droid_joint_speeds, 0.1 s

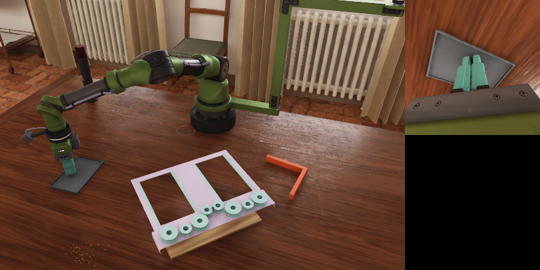R joints 6 65 -57 73 31 82 143, 426 -314 781, -1 -1 -100, -78 -63 1, 6. Camera 1028 359 1478, -76 -30 -58, -35 93 -1

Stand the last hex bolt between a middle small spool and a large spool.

[-0.14, -0.02, -0.02, 0.04, 0.00, 0.01, 0.10, 0.95]
